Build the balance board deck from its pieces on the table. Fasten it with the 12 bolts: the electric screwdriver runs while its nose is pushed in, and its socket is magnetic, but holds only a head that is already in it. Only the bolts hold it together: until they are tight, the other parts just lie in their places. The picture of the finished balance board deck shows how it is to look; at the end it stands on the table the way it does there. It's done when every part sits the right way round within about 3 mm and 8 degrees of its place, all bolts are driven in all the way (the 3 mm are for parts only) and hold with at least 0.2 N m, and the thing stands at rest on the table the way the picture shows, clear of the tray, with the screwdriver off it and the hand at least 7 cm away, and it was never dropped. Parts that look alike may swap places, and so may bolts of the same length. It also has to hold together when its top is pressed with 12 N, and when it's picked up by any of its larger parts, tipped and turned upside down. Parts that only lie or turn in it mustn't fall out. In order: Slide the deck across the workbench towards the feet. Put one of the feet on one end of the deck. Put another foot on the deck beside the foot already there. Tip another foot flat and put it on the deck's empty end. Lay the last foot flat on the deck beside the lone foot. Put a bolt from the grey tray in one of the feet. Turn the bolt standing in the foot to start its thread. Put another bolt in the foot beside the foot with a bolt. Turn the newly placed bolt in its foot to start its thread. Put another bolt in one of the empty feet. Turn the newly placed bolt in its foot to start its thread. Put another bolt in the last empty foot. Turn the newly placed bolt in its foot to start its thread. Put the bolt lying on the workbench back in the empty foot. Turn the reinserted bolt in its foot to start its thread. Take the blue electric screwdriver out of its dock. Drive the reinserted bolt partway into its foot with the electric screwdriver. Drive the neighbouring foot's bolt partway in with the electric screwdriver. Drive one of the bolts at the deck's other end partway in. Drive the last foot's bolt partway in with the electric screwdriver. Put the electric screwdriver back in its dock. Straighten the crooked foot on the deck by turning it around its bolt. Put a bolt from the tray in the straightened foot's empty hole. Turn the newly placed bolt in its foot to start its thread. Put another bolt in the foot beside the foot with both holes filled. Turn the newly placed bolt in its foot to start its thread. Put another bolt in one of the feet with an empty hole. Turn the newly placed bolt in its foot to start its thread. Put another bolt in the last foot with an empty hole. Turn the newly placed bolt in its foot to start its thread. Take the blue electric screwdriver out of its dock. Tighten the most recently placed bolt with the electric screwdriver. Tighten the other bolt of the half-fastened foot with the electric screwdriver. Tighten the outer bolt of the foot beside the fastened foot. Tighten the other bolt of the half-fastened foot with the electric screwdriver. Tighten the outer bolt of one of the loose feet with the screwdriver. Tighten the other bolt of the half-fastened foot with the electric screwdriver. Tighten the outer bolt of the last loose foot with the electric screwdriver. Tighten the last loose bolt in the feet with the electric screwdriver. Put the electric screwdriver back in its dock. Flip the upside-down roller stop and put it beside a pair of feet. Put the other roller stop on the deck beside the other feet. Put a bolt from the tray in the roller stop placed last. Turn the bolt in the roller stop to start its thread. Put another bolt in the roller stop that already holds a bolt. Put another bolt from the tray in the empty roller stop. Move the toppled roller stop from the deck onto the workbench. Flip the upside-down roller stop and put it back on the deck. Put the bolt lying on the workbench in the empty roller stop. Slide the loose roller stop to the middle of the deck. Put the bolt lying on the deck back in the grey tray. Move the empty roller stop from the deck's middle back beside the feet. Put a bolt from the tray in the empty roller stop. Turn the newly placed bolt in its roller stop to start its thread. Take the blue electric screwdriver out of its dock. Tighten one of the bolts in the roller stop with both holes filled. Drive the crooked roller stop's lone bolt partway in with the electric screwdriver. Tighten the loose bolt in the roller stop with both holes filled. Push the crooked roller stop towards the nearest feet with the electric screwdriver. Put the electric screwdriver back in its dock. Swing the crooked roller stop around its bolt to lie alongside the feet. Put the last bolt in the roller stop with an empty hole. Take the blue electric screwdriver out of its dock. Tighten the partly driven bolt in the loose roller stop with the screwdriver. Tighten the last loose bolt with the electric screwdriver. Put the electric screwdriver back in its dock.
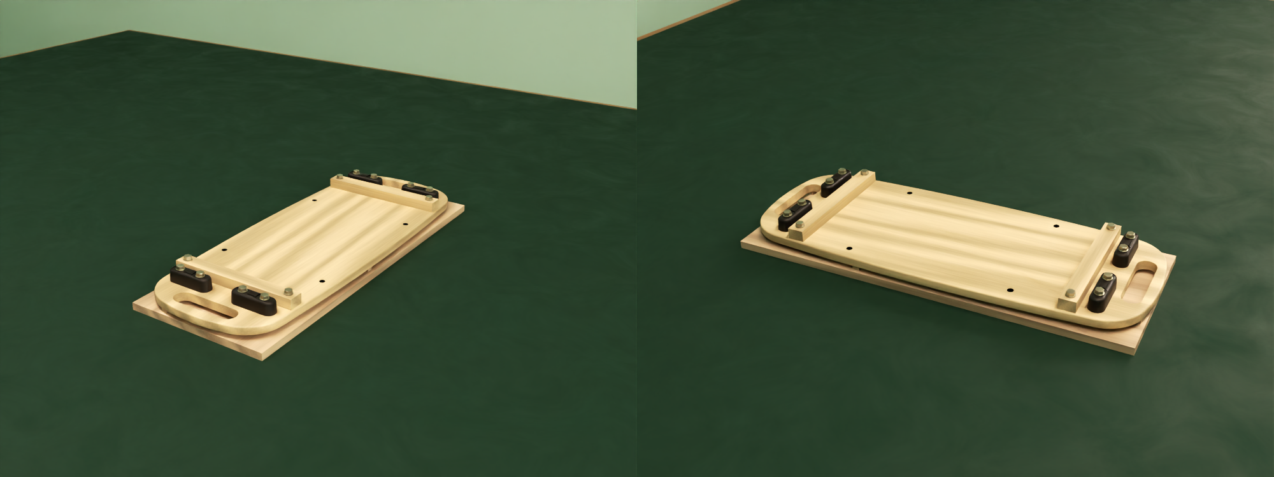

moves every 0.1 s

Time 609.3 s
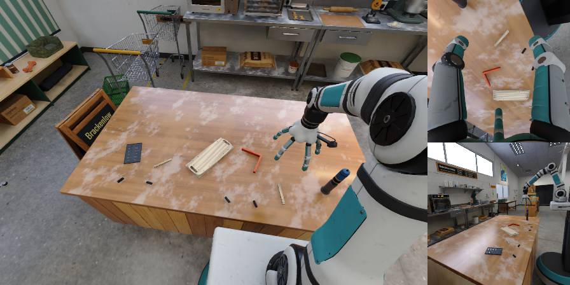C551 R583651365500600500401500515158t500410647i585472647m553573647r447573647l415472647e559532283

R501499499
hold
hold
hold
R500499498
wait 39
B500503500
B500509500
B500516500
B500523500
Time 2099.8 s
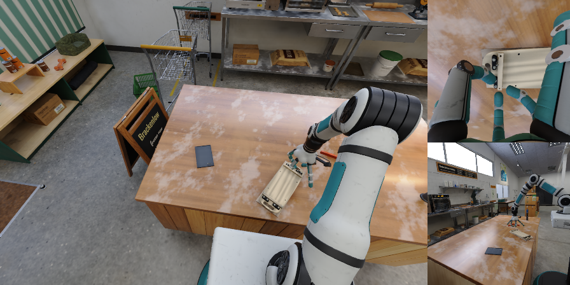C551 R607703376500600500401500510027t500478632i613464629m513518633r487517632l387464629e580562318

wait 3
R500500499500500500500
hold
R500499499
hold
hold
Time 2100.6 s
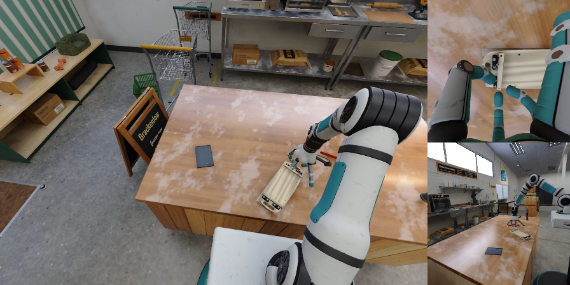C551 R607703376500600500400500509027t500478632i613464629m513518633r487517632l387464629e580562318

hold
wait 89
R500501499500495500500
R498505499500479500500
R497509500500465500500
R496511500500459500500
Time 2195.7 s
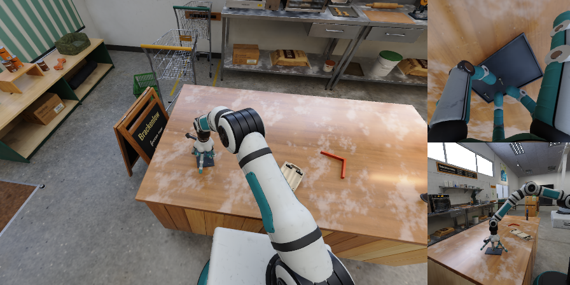C551 R488715401500600500599500516027t500478633i613463629m513517633r487517633l388464630e519585330

R527476489500489500500r500501500
R534482486500478500500
R537491485500465500500
R538497485499457500500
R537499484499454500500
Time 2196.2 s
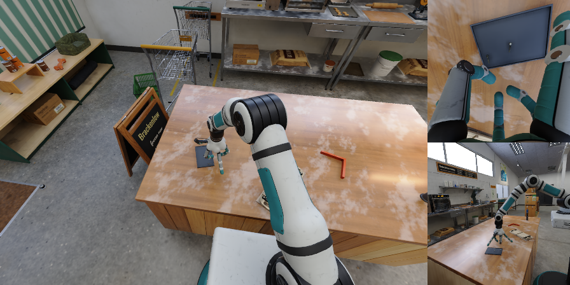C551 R505708395499600500579500561028t500478633i613464629m513518633r487518633l388464630e527572327

R537499484500454500500
R538499484500455500500
R538499484500455500500
R537499484500455499500
R536499484500456499500
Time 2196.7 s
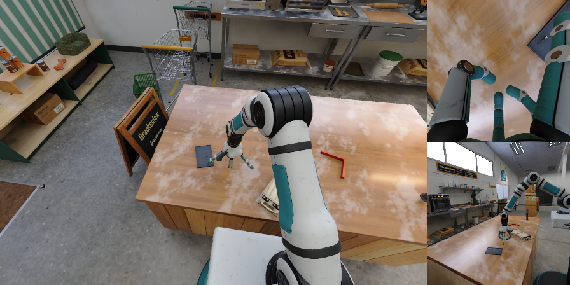C551 R525708387499600500506500600028t500478633i613464629m513518633r487518633l388464630e537565325

R537499485500456500500
R538499485500456500500
R539499484500456500500
R538499484500455499500
R537499484500455499500
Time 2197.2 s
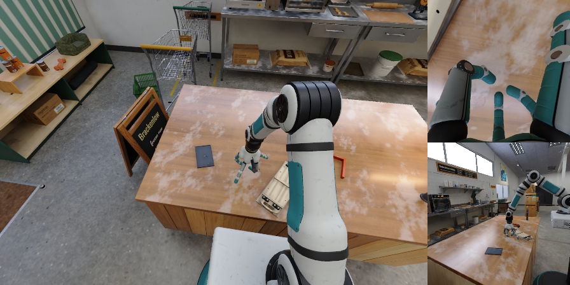C551 R545709379500600500430500572028t500478633i613464629m513518633r487518633l388464630e548560323

R536498484500456500500
R536498484500456500500
R536499484500456499500
R536499485500456499500
R536499485500456500500
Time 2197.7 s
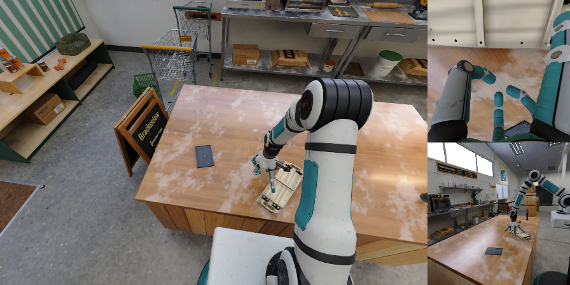C551 R564708371500600500400500497028t500478633i613464629m513518633r487518633l388464630e558557320

R535499485500456500500
R534500484500457500500
R535501484500462499500
R536502484500468499500
R534503485500478500500
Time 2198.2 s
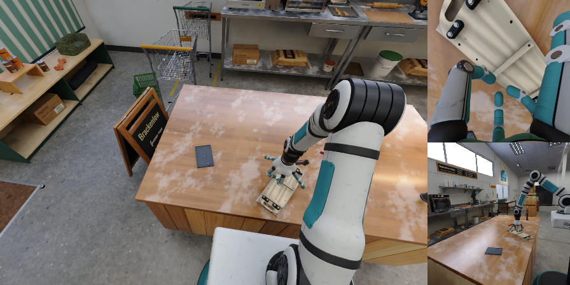C551 R583709363500600500428500431028t500478633i613464629m513518633r487518633l388464630e569556317

R531504487500490500500
R523503490
R514502494
R507501497
R503500498
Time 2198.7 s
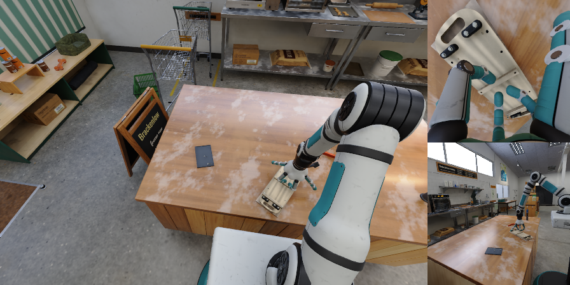C551 R594711359500600500434500425028t500478633i613464629m513518633r487518633l388464630e576557316

hold
hold
hold
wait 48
R497503499
R490509500
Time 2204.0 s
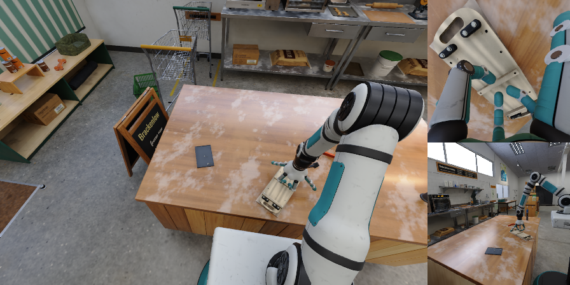C551 R593711359500600500434500425028t500478633i613464629m513518633r487518633l388464630e576558316

R487513500
R491512500501501500500
R495510499
R498508498
R500506499
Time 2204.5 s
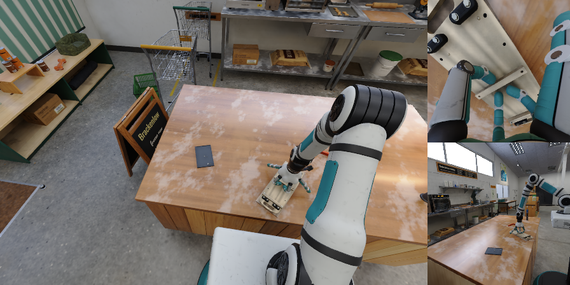C551 R589718359500600500433501425028t500478633i613464629m513518633r487518633l388464630e575562320

R501503499
hold
hold
Rt500501500m499499500r501499500l499499499
Rt500505500m497496500r503496500
hold
